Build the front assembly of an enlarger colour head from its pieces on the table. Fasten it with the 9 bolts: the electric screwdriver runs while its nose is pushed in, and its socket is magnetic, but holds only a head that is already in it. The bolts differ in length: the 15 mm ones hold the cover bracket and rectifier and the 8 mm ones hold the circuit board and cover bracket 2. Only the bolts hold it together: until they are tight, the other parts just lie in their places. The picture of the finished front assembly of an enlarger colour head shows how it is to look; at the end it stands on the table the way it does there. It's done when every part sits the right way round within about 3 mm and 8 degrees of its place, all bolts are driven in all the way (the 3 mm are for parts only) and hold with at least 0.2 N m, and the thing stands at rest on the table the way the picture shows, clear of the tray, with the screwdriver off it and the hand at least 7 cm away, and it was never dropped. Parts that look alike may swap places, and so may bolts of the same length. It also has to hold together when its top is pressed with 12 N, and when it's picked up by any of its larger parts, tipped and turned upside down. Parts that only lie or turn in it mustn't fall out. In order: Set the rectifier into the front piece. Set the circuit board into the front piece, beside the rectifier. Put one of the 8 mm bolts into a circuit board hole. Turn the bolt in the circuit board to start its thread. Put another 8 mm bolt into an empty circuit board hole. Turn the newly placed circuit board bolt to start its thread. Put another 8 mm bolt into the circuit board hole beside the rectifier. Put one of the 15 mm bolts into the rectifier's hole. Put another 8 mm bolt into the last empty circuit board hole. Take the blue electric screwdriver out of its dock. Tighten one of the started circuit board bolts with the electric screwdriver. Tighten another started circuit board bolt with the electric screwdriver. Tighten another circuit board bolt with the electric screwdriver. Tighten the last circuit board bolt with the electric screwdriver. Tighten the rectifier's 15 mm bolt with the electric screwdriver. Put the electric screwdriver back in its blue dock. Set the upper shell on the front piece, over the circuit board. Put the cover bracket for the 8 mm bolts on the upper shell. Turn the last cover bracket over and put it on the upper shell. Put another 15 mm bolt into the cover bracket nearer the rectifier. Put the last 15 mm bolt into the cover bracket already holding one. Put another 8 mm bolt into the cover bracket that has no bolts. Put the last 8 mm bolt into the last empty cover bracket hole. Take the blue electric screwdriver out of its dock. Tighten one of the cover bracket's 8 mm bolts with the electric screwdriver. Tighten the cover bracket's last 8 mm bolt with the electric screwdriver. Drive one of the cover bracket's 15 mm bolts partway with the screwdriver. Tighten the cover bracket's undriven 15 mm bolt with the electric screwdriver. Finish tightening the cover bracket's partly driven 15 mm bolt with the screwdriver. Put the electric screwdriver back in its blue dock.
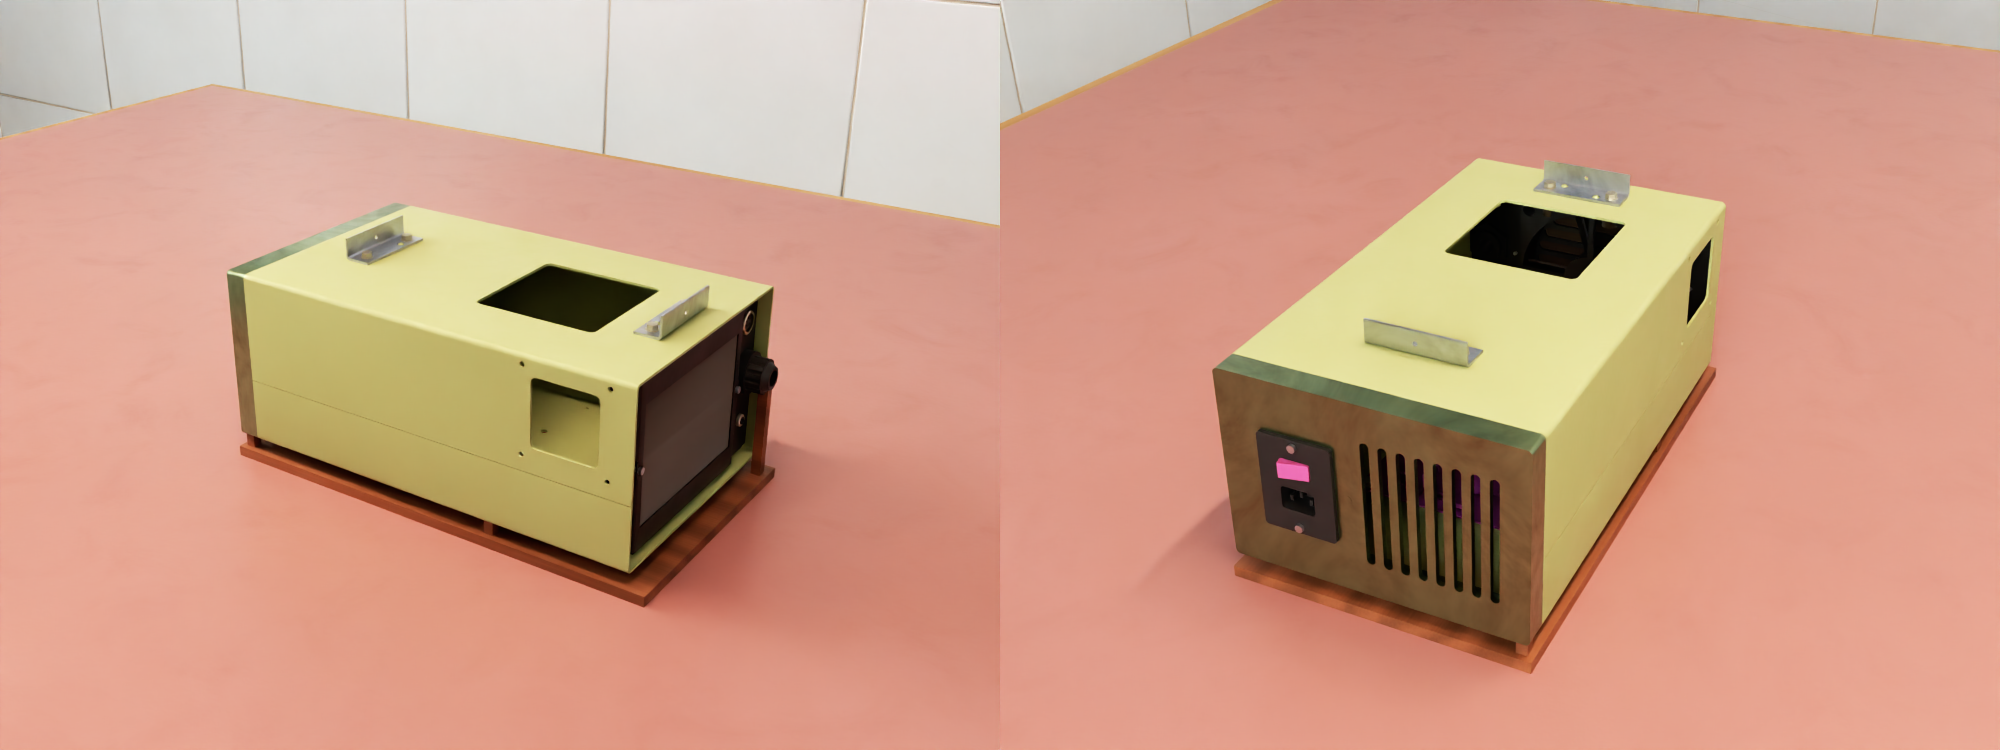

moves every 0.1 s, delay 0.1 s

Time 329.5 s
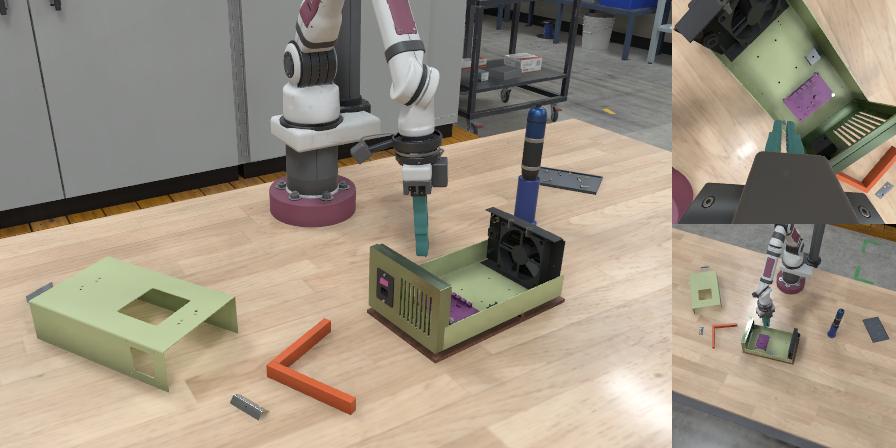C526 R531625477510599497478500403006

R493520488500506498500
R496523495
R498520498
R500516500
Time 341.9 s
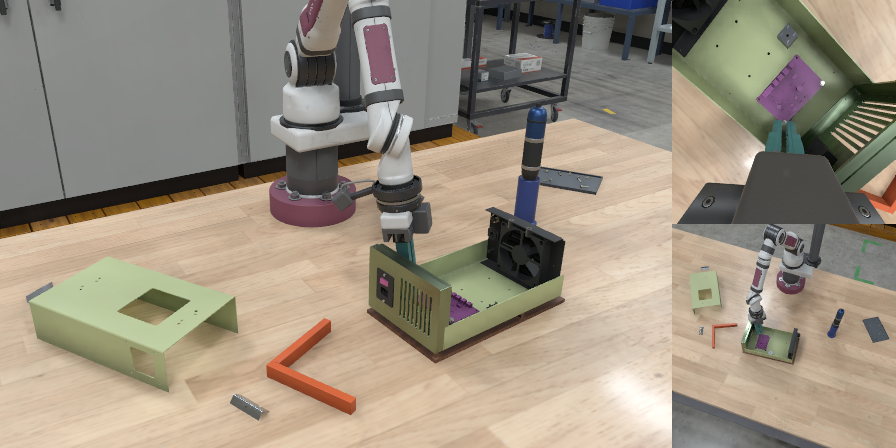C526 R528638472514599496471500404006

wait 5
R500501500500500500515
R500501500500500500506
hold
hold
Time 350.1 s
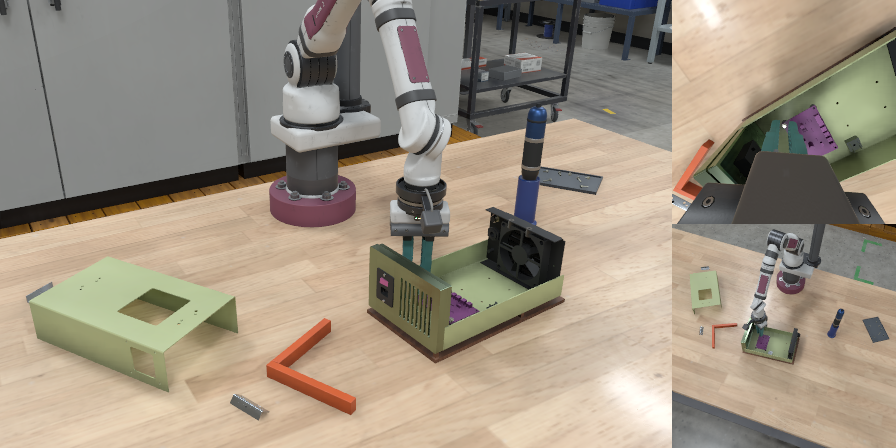C526 R529638473500600500600500498012

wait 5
R500500500500500500488
hold
hold
hold
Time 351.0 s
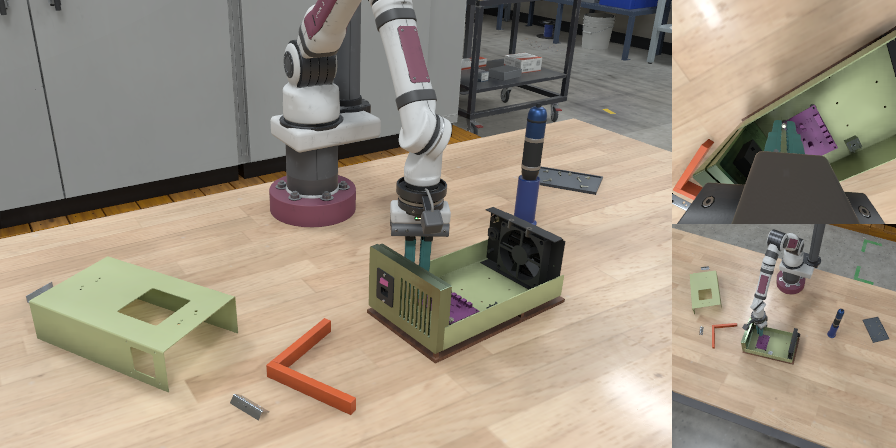C526 R529638473500600500600500498006

hold
R500501500
R500502500500510500500
R500502500500530500500
R500502500500547500500
R500502500500554500500
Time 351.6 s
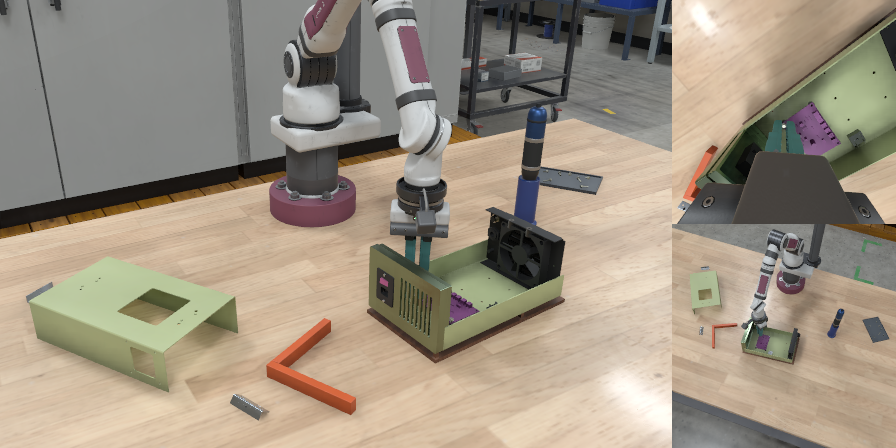C526 R529638473500600500596500472006

R500502500500555500500
R500502500500555500500
R500502500500555500500
R500502500500555501500
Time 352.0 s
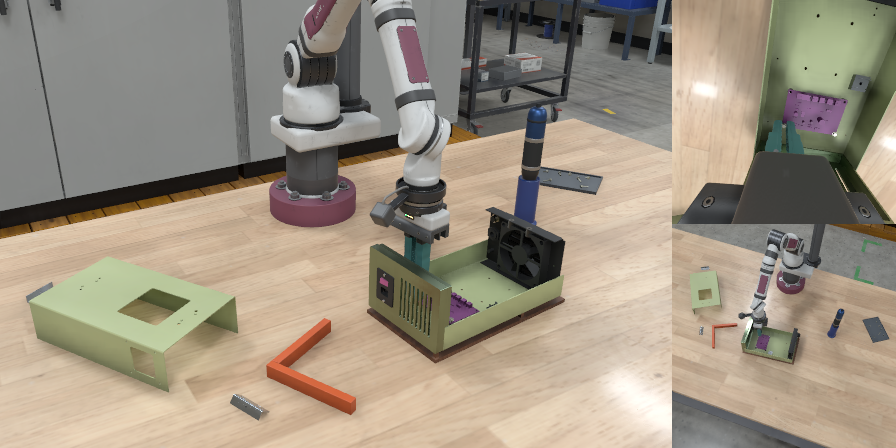C526 R530638472499600500549500413006

R500502500500555501500
R500502500500555500500
R500502500499555500500
R500502500500555500500
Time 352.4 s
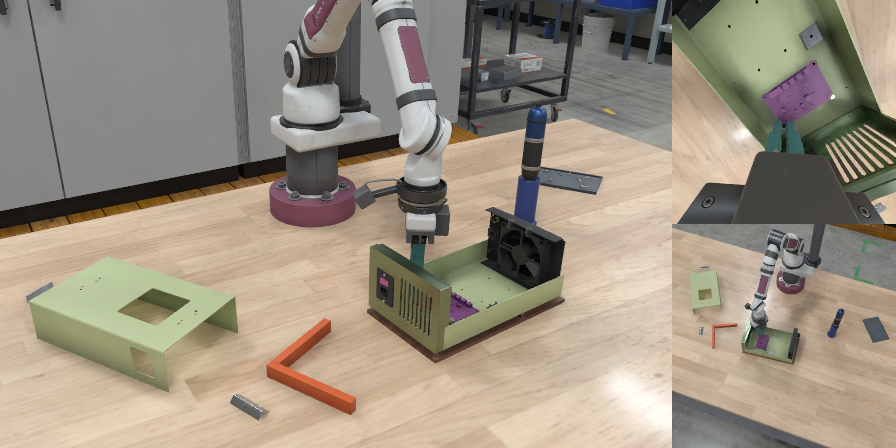C526 R529638472499600501475500403006

R500501499500555500500
R500501499500555500500
R500501499500555500500
R499502499500555500500
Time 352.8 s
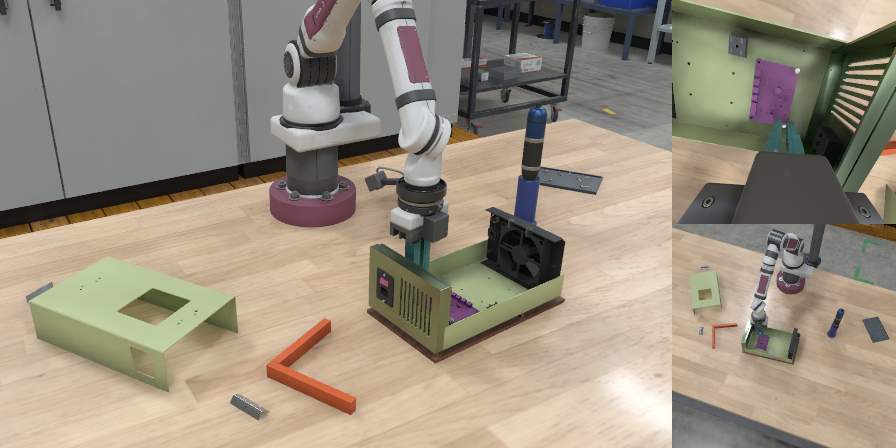C526 R529638472499600502414500448006

R499502499500555500500
R499501499499555501500
R499501499499555501500
R499501499500555500500
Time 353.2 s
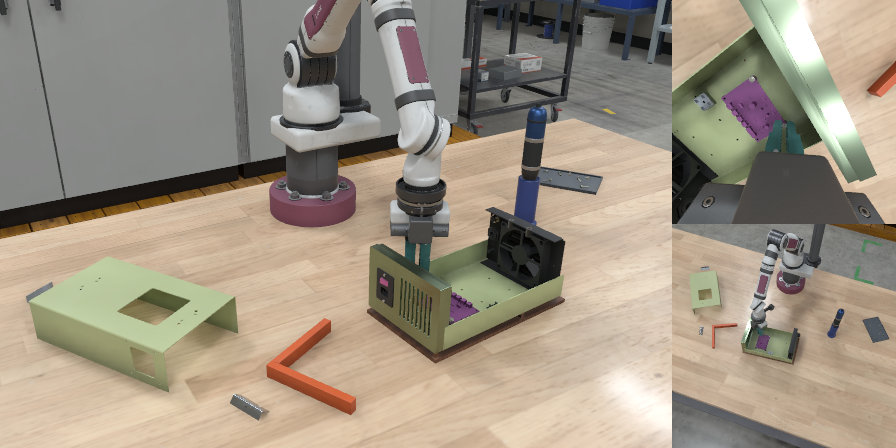C526 R528638472499600502403499523006

R499501499500555500500
R499501500500556501500
R499501500499555501500
R499501500499555500500
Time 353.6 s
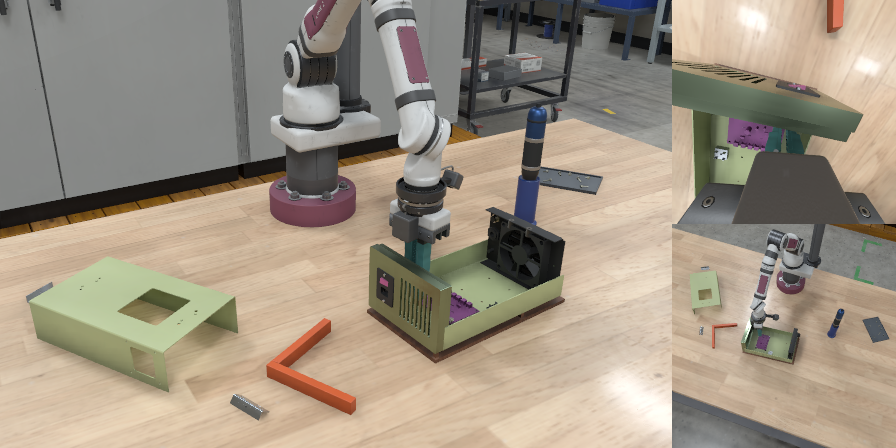C526 R528638473501600502447498585006

R499501500500555500500
R499501500500555500500
R499501500500555501500
R499501500500555500500
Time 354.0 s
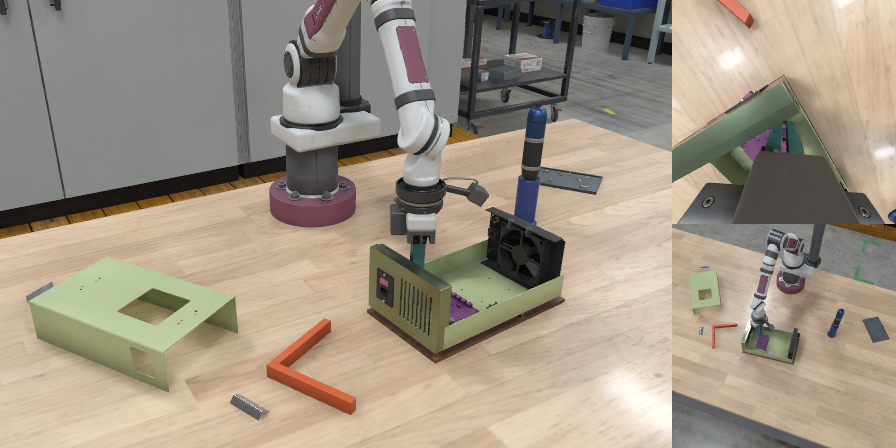C526 R529638473502600501520499598006

R499501500500555500500
R499501500499555500500
R499501500499546500500
R499500500499526500500
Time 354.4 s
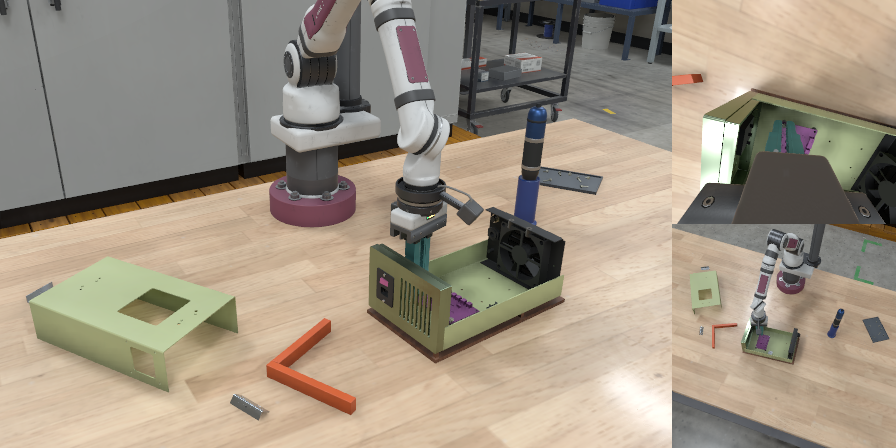C526 R529638473502600499582499557006

R500499500499509500514
R500499500499501500506
R500499500499500499500
hold
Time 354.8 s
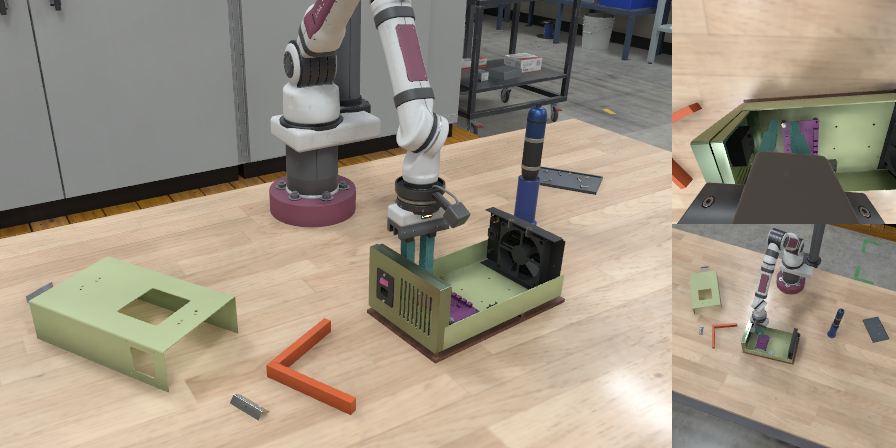C526 R529638473502600497590499544020

R500500499499501499500
hold
R500500500500490500500
R500500501500469500500
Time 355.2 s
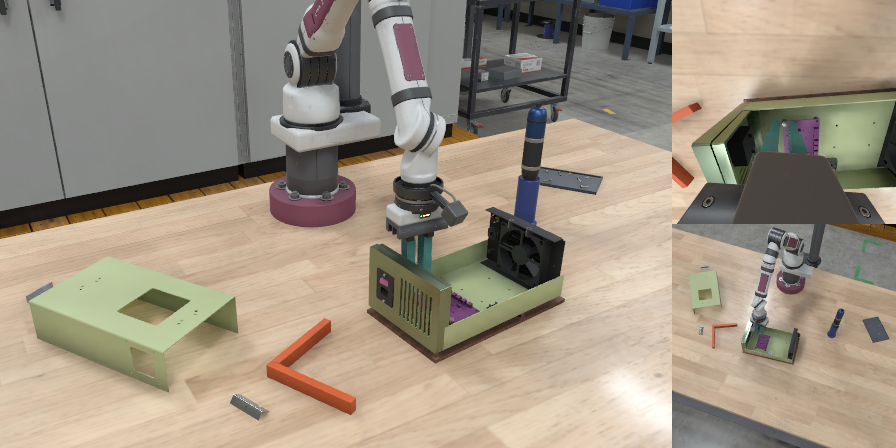C526 R529638473503600496590499544012

R500500501500451500500
R500500500500444499500
R500500500499444499500
R500500500499443499500
